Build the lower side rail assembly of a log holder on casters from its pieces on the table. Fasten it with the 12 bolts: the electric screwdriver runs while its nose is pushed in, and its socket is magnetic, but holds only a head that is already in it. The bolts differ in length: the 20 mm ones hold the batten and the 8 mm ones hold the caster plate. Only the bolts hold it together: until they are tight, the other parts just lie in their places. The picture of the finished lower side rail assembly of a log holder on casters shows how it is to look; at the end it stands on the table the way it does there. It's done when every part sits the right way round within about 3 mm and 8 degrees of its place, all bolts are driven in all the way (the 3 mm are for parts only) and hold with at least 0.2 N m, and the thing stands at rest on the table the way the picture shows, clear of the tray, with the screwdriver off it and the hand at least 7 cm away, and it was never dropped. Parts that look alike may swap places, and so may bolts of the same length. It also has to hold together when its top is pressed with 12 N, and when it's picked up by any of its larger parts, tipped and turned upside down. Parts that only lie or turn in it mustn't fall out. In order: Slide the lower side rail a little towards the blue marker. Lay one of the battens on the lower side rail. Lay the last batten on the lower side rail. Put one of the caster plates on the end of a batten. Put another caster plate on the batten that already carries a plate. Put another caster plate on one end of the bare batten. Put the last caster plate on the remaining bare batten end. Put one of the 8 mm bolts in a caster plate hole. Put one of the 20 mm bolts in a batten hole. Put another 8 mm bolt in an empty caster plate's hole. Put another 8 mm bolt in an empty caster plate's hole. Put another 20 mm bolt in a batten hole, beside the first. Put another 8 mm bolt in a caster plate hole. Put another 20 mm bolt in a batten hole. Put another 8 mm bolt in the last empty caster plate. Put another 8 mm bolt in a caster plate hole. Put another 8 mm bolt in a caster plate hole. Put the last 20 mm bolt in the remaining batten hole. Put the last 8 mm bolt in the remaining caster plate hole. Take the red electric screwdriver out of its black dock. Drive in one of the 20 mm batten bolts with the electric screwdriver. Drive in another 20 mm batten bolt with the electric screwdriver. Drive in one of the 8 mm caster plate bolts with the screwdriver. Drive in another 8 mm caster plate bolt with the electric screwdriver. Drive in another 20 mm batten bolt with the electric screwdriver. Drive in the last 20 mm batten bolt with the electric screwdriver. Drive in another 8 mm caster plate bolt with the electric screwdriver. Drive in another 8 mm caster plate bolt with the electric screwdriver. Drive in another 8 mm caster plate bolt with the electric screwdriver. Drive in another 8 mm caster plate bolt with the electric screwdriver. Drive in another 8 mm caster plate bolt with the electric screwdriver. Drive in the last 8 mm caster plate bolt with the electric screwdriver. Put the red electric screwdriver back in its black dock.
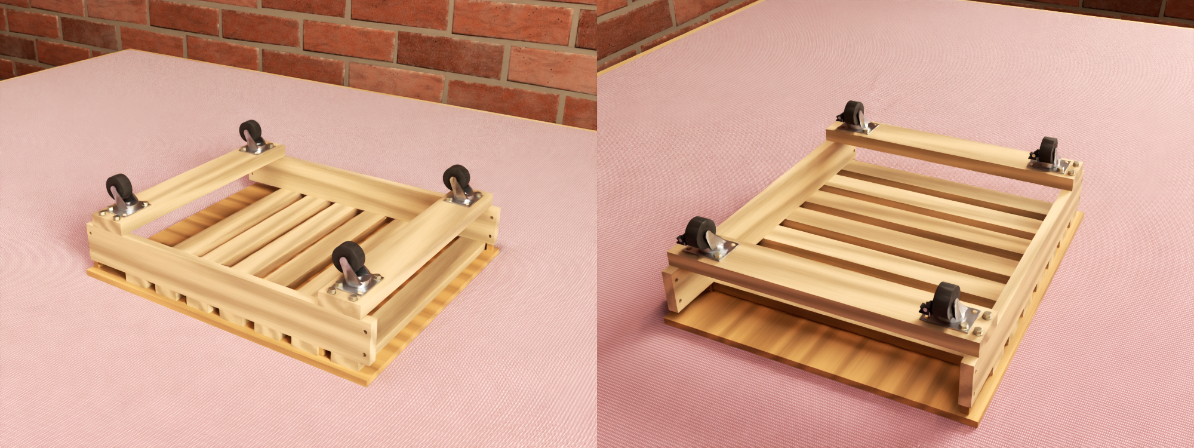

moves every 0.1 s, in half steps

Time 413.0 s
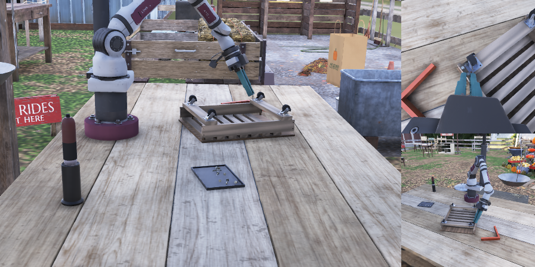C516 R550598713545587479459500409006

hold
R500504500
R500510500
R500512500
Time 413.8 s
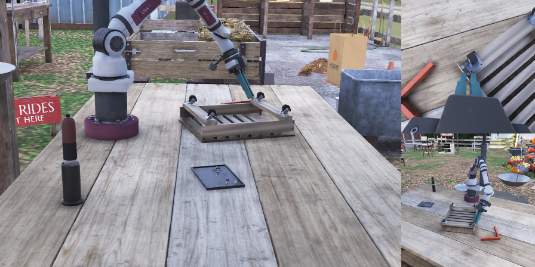C516 R550600714545587479459500409006

hold
hold
R500500500500500500503
hold
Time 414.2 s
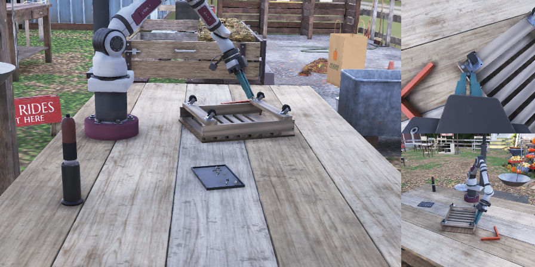C516 R550600714545587479459500409006

hold
hold
hold
hold
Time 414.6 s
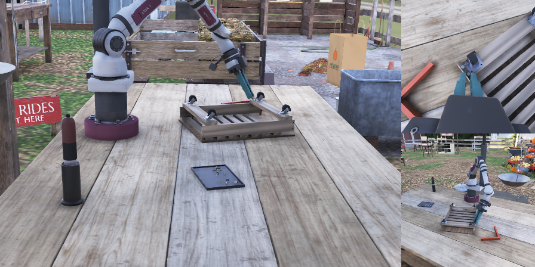C516 R550600714545587479459499409008

hold
hold
hold
hold
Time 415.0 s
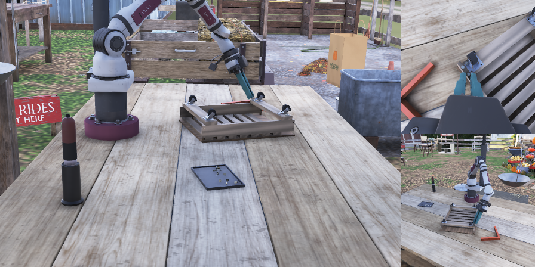C516 R550600714545587479459499409008

hold
hold
hold
hold
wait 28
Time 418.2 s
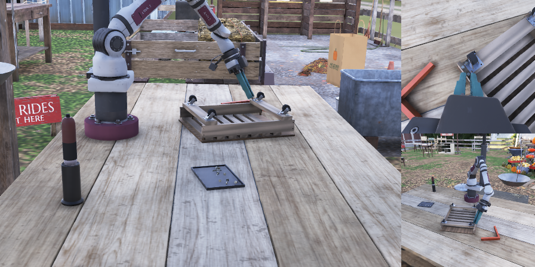C516 R550600714545587479459499409008

R500490500
R500478500
R503466495
R509460487496498500505
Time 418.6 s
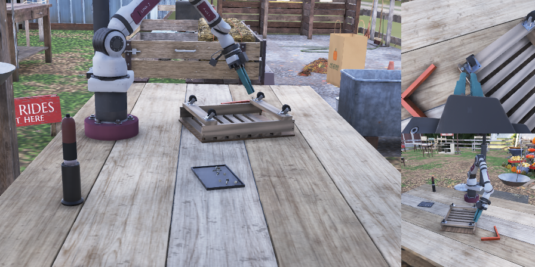C516 R550595713545587479459499409008

R523466462488494505500
R538476436482490509500
R549486415479488512500
R549492404476488513497
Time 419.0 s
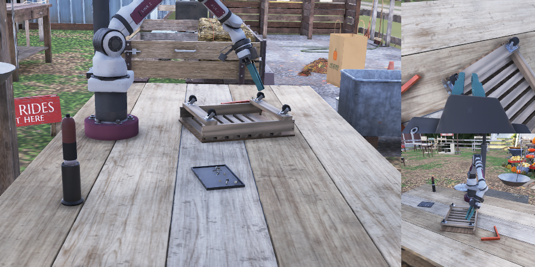C516 R559590699541587471467485407013

R545494400477486515500
R540494397476486517500
R532496393478486518500
R526496392480486519500
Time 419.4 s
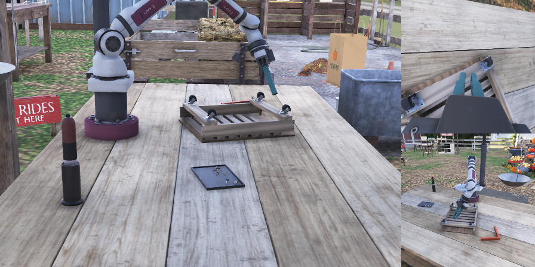C516 R566589679534586463478469407010

R521494394480486519500
R516496394480488522500
R512500394482488522500
R510504393484486523500
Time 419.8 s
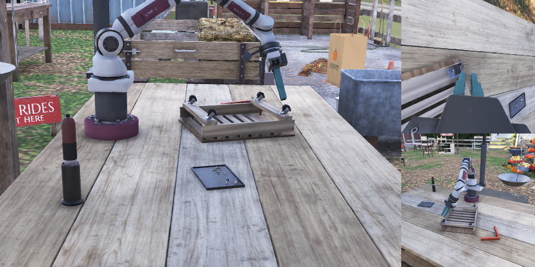C516 R570589654523586454496454411010

R505504391486486524500
R500504386488488525500
R496504386489488526500
R490504388491486527500
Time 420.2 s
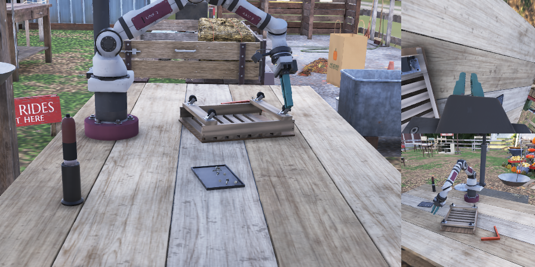C516 R570590631511586450514449415010

R485506390493486528500
R481508393494486526500
R473510396496488527500
R466510396497488528500
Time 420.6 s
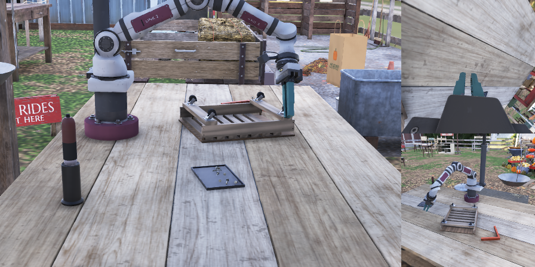C516 R565591608499586449532452419010

R464512397500486527500
R463514399500486527500
R458520399503486526500
R453522401505488527500
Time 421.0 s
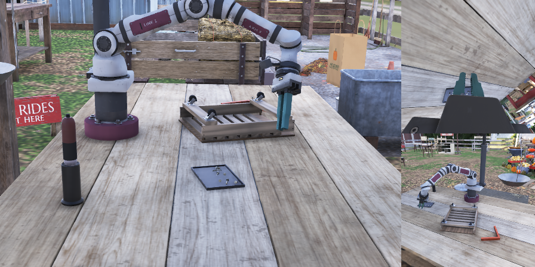C516 R557595586488586450549462422010

R447520405507488526500
R439514407507486526500
R435514410510486525500
R432514415511486523500
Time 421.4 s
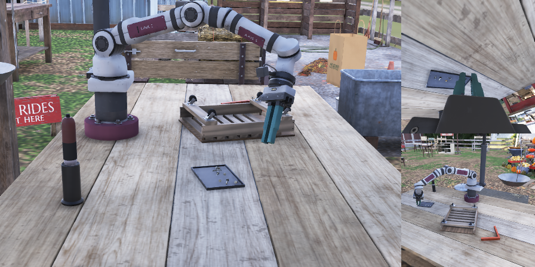C516 R544598567476586455563478425010

R429518418514486522500
R428522420514488522500
R433530432513488520500
R441534444510490516500
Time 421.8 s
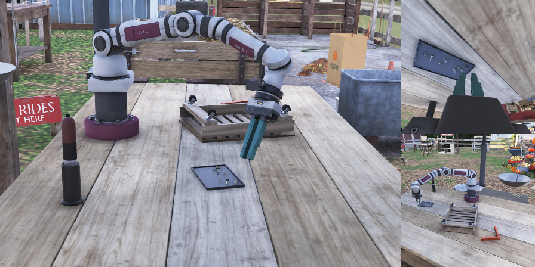C516 R530604551468586462572496430010

R460534464506494510500
R479534483503498504500
R494522495
hold
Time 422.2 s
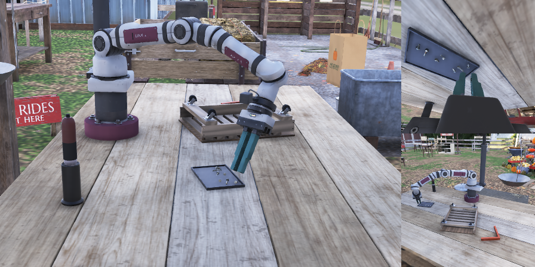C516 R526609547466586463573500431010

hold
hold
hold
R500500500
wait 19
R500502500500498500500
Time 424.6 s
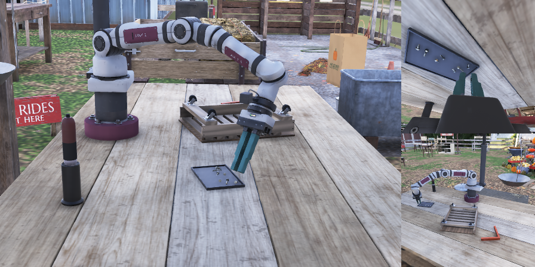C516 R526609547466586463573499431010

R499508497500492500500
R495516496502488501500
R494520495500488500500
R495522497500492500500
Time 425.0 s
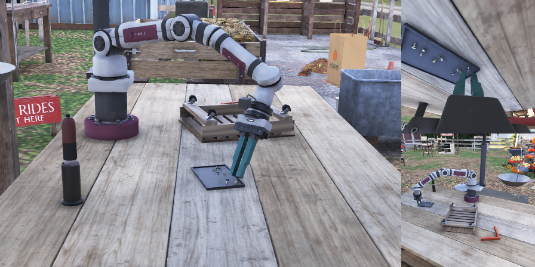C516 R525613546468586460578500437010

R495520497
R495518496
R497510496
hold
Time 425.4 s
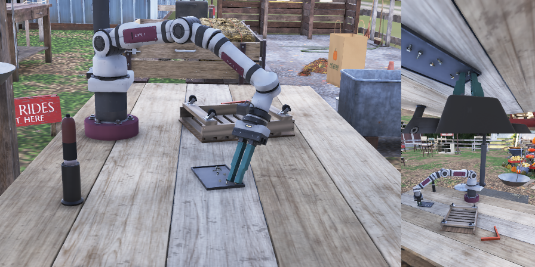C516 R524616546468586461578500438010

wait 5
R500500500500500500496
hold
hold
hold
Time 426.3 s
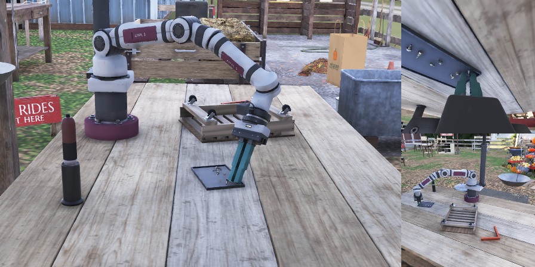C516 R524616546469586460578500438007

hold
hold
R500500500500500500497
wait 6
R500498500
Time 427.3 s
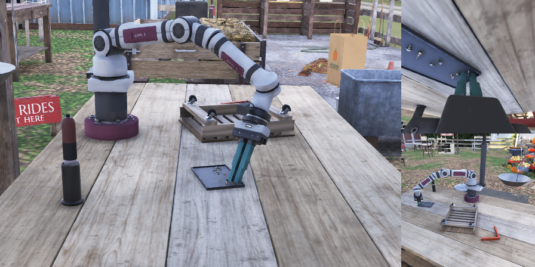C516 R524616546469586460578500438006

R501488503
R504480511500502500500
R513482533501510498500
R521488557502518496500
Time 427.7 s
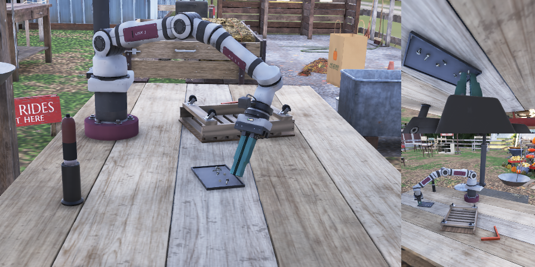C516 R525613549468587461576499435006

R526494578502524496500
R530500588504528497500
R529500595504528497500
R525498599504528497500
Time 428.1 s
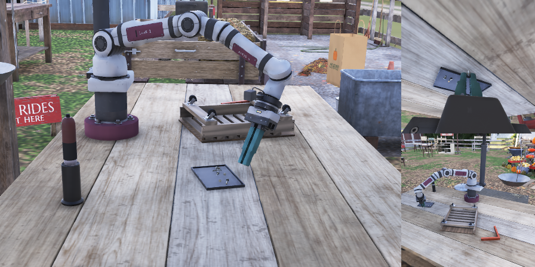C516 R531612567464588469563498422006

R522498605503528499500
R521498606502530501500
R519498605501530503500
R517500602503528504500
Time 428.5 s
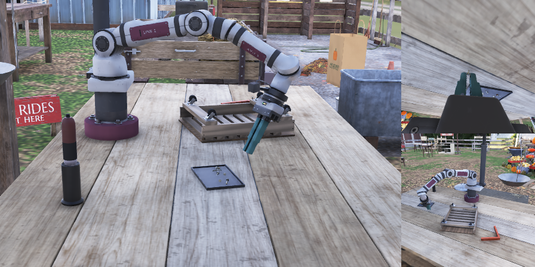C516 R536611592457588478544499410006

R511498601503526504500
R507498595500526504500
R504508578500520504500
R500520554501514503500
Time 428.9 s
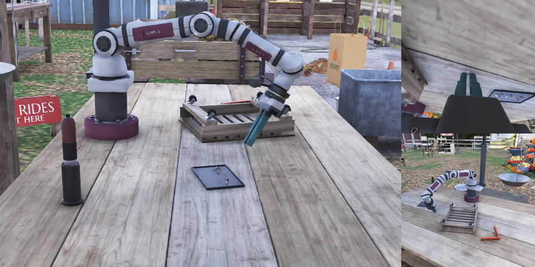C516 R537611609452587484530499405006

R499526529502508501500
R497524510502504501500
R499514502
hold
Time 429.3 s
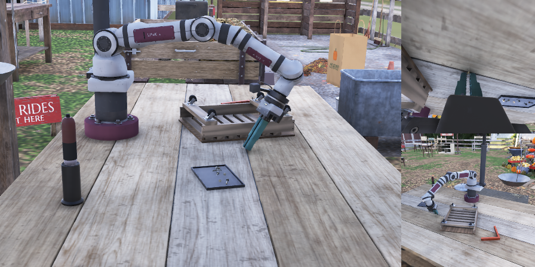C516 R537616612451586487527500404006

hold
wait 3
R497502501
R496504500
hold
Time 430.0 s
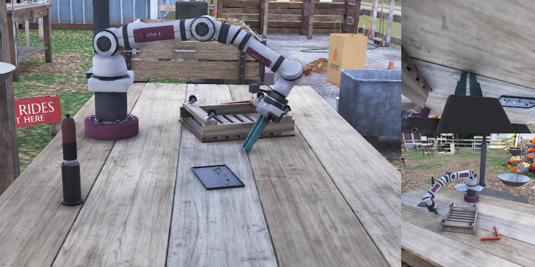C516 R536616612451586487527500404006

hold
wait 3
R500500500500500500509
hold
hold
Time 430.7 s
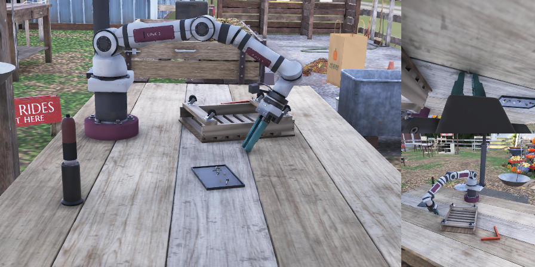C516 R536616612451586487527500404015

hold
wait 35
R500488500
R501474503
R496454507502504501500
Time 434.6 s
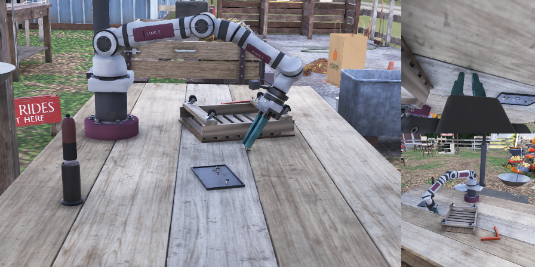C516 R536613613451586487526500404015

R488436514506508501500
R473434531519520503500
R460446554531534504500
R454462571540544504500
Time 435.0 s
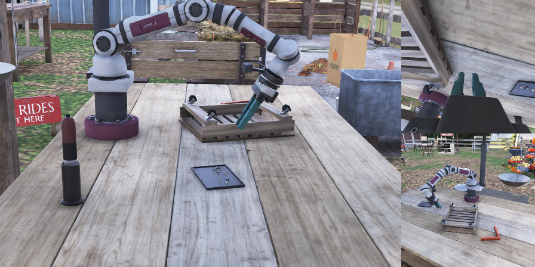C516 R532601619450587504513512402015

R455476578543552503500
R464484578542558505500
R476488575541560507500
R490488571539560508500
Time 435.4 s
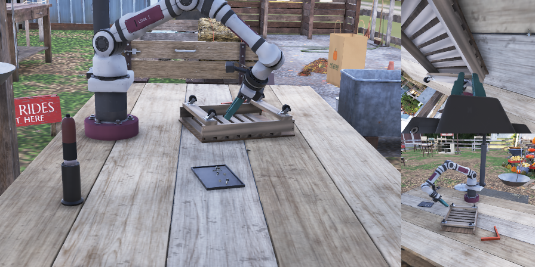C516 R524597637460575552469543415015

R500488563537562507500
R510490552534564508500
R520492541533564510500
R525494530530564511500
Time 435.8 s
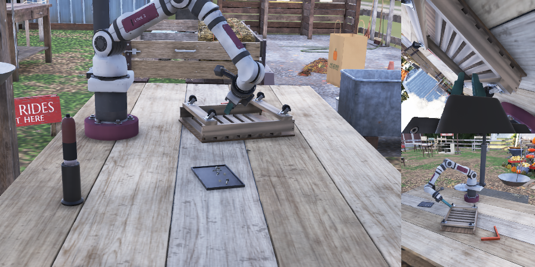C516 R527595647487557581434556449015

R529498519529564510500
R533500505528566511500
R536502495526566515500
R535506484523566516500
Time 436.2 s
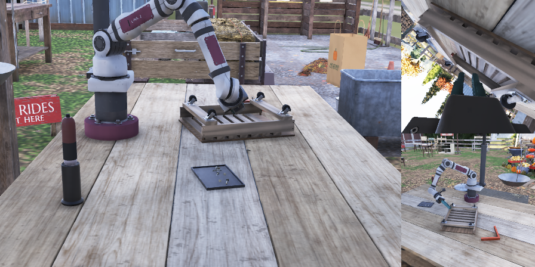C516 R534595648523542588416554496015

R534508472523566516500
R530510461522564518500
R525514454522564518500
R517516448522564520500
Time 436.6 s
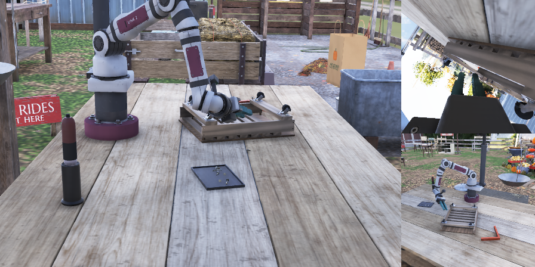C516 R540597639557533575420539544015

R511518441521564521500
R503518435520562523500
R495518428520562523500
R483518427520562523500
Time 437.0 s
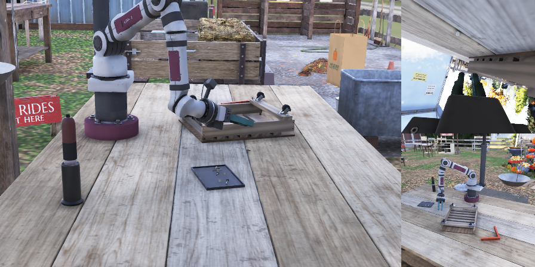C516 R540601624581535548444517581015

R471522428520560523500
R467532439518552522500
R472542453514542518500
R487540476508524511500
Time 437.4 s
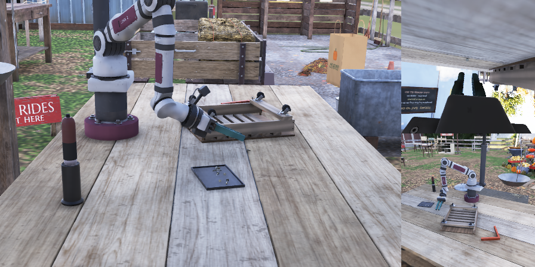C516 R534608612588542523474501597015

R504532495
R509518504499502502500
hold
hold
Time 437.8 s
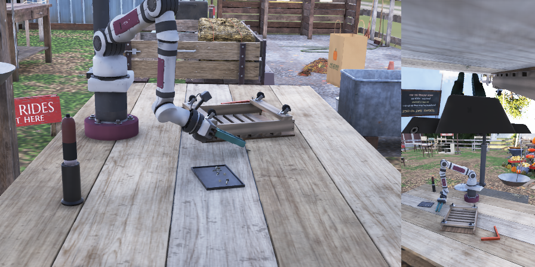C516 R535612613588543521476500597015

hold
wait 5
R503502499
R509508500
R513512502500502500500
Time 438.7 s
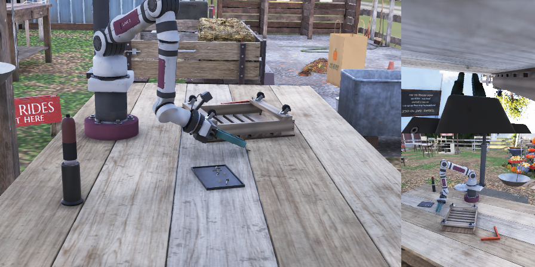C516 R536612612588543522476500597015

R514514503
R514514503
R512512504
R507510504
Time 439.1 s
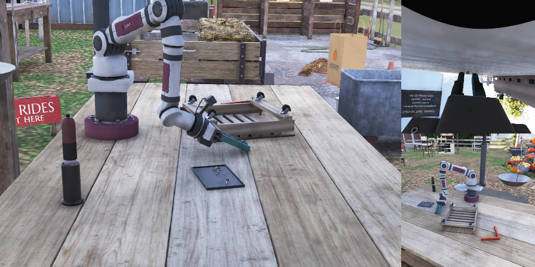C516 R539615613588543521477500597015

hold
hold
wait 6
R503500499
R504500497
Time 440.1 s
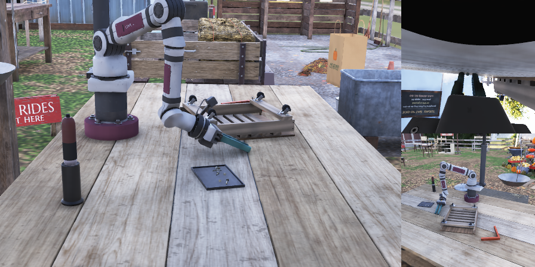C516 R539616613588543521477500597015

hold
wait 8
R499500502
hold
hold
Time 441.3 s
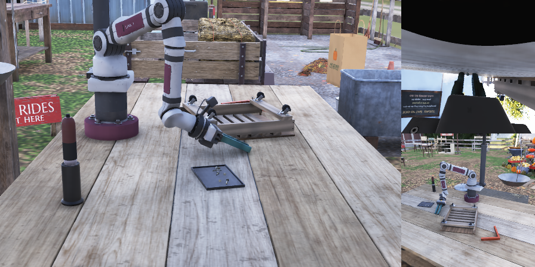C516 R539616613588543521477500597015

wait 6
R500500500500500500491
hold
hold
hold
hold
hold
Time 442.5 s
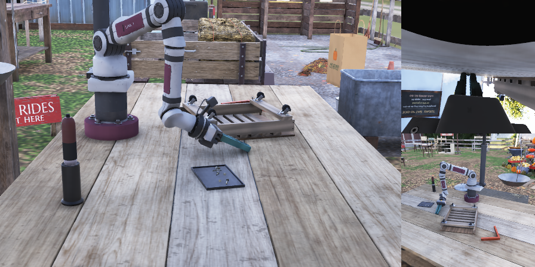C516 R539616613588543521477500597007

R500500500500500500497
hold
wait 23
R500492500
R500478500
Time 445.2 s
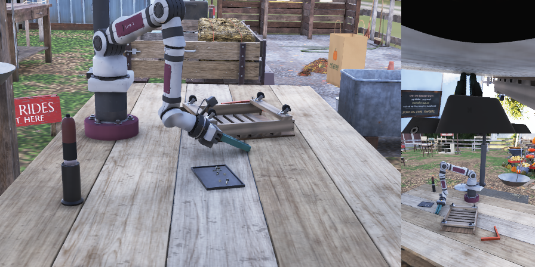C516 R539615613588543521477500597006

R499462502
R500444509502496501500
R501438530504488502500
R502444559507478504500
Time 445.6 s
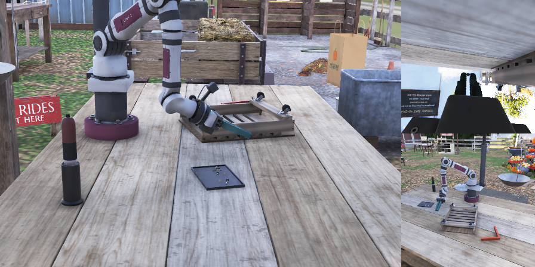C516 R539606615587544523475499597006

R499458584510468507500
R491474600511460510500
R479484606512454512500
R468488605510452516500
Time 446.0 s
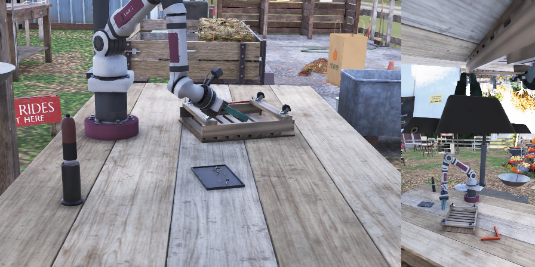C516 R537598636573547549450490586006

R457490601506450521500
R443492599500448522500
R428490592496446527500
R416488584489444530500
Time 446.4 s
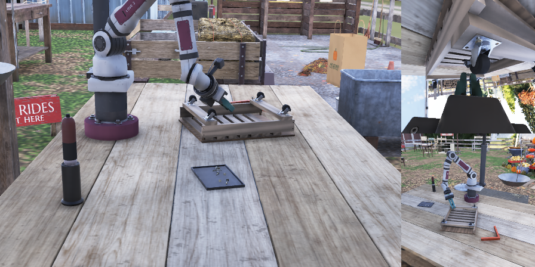C516 R525596657543557570425479563006

R413488564481442531500
R413490542474444530500
R419490516466446528500
R429490494460448523500
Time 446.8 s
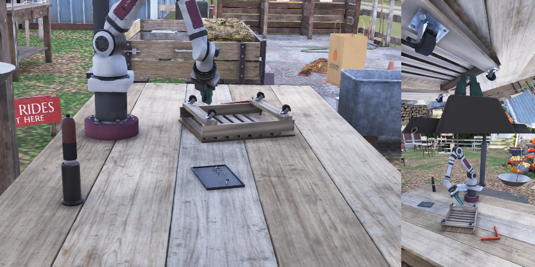C516 R507593667501576565411471535006

R445488475454452517500
R462488459448456510500
R483490449445458499500
R506490443444460492500
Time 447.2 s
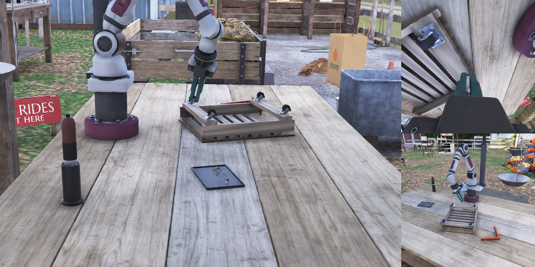C516 R498591659480593530405475516006

R530490443444464483500
R550490449446466474500
R555502460456472472500
R546526474471480477500
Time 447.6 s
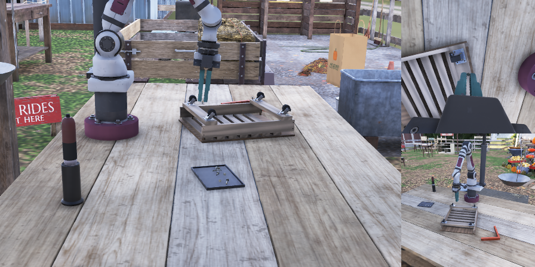C516 R505590649491599493400491501006

R529538485483488485500
R514536494
R505524498
R501512498
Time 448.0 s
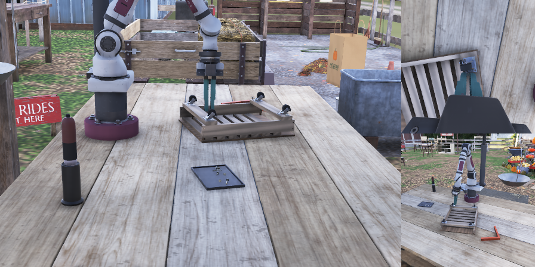C516 R511597646500598482400499494006

R500504500500498500500
R500500500
hold
hold
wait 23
